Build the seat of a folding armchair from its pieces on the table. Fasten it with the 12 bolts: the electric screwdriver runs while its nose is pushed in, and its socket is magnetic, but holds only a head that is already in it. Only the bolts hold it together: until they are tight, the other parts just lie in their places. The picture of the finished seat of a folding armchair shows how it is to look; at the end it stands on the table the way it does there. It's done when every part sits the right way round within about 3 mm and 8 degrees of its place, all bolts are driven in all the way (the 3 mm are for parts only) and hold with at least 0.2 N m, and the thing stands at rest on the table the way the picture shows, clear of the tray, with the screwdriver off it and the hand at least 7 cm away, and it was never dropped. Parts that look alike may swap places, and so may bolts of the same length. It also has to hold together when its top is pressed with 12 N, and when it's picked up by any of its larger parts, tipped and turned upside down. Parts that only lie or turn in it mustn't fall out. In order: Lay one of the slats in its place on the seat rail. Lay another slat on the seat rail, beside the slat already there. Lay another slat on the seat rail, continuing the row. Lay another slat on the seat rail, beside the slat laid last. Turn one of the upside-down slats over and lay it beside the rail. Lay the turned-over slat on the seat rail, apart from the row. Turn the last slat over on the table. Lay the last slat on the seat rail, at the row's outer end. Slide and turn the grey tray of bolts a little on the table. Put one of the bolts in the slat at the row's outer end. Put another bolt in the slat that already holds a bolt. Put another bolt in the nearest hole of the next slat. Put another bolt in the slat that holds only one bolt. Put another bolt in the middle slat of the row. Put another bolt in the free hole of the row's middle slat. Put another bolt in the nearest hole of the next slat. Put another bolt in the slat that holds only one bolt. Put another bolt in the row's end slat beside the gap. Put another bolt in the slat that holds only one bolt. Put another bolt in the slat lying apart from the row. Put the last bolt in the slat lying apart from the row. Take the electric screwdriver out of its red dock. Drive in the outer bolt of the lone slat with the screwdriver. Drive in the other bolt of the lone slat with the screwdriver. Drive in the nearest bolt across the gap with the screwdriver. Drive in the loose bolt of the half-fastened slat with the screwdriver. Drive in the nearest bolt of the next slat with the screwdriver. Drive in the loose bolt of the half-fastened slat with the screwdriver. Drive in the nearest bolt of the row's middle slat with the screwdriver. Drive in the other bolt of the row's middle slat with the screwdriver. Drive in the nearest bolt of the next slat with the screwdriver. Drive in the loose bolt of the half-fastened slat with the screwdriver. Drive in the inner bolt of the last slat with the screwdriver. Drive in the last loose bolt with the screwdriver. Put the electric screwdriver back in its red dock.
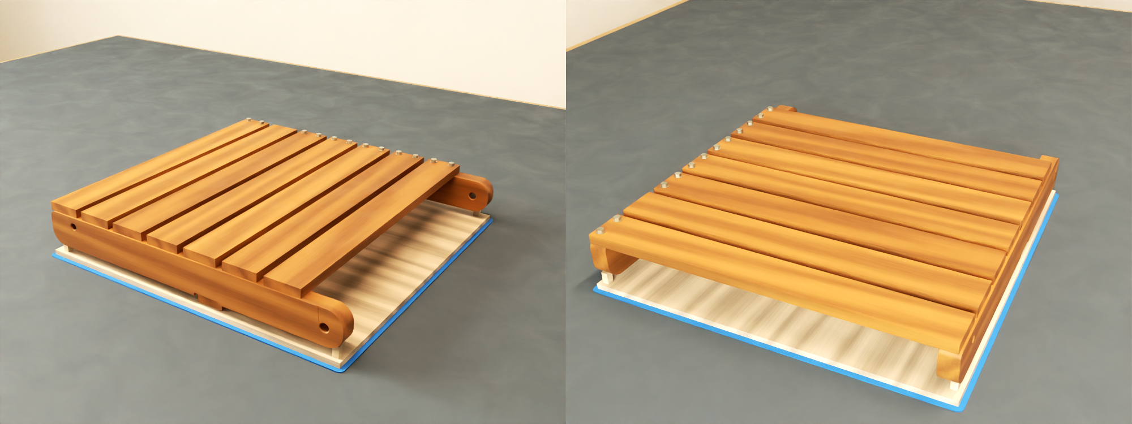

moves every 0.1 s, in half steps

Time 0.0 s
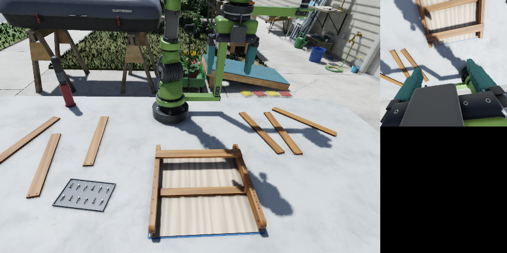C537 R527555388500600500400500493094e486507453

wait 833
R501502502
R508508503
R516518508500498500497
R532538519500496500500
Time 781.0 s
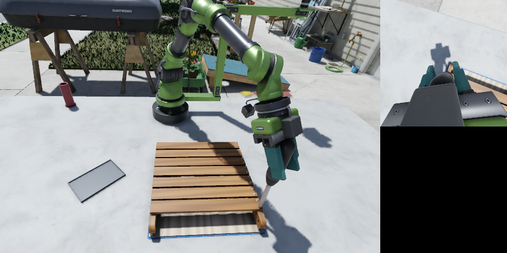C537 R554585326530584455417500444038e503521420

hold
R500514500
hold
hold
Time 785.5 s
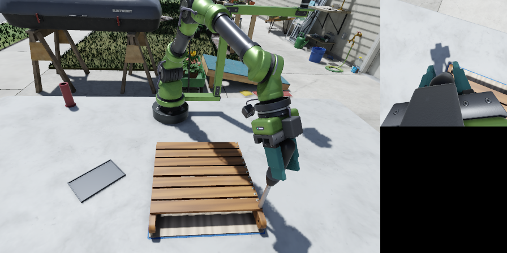C537 R555586326530584455417500444038e503521420

R498480520
R497490525
R498500520
R498502512
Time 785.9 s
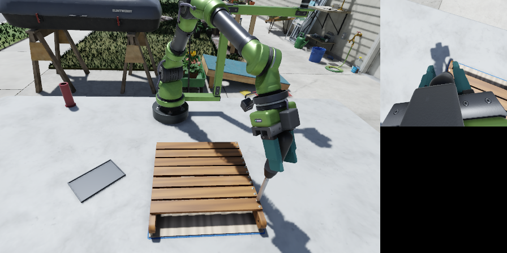C537 R554584331530584456417500444038e502519424

hold
R500498500
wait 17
R500500500
R500502500
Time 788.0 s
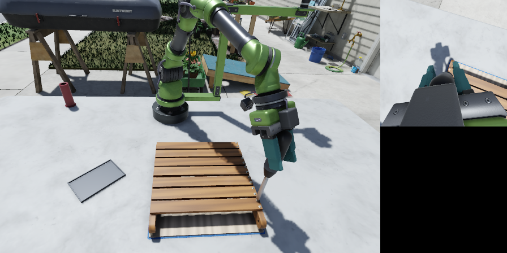C537 R554584331530584456417500444038e502519424

R500508500
R500514500
R500516500
R498518501
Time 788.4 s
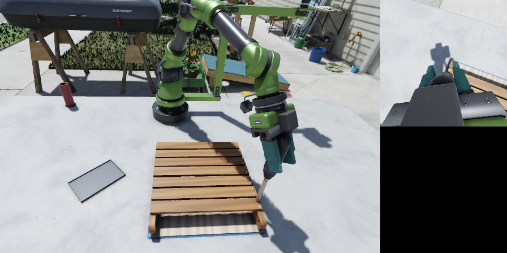C537 R554586331530584456417500444038e502519423

R498518501
hold
hold
hold
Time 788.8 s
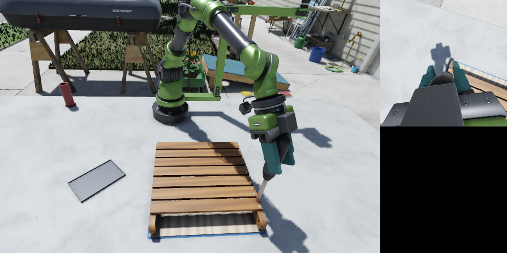C537 R554586331531584456418500443038e502519423

hold
hold
hold
hold
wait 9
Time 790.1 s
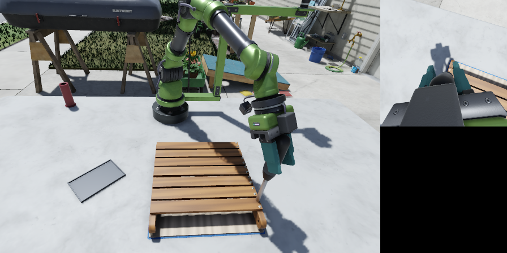C537 R554586331530584456417500444038e502519423

hold
hold
hold
hold
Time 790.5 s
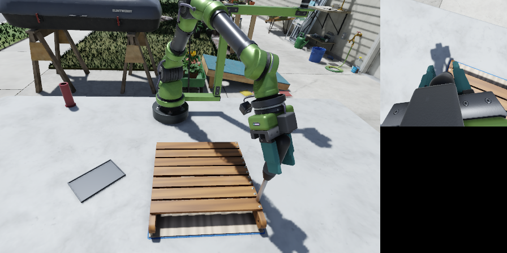C537 R554586331530584456417500444038e502519423

hold
hold
hold
hold
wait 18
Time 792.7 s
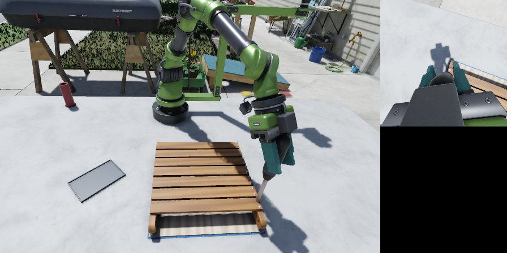C537 R554586331530584456417500444038e502519423

hold
hold
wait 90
R500504500
R500492500
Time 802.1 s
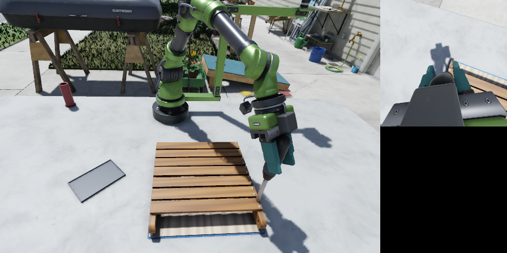C537 R554586331530584456417500444038e502519423

R500476500
R498456501
R481440506
R455438512
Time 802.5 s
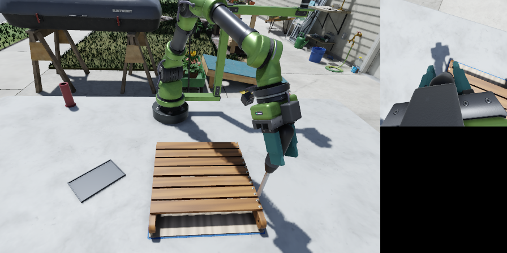C537 R553578331530585456417500444038e501517425

R429444517500502500500
R413456521500504500500
R404466525502508499500
R401472527500512500500
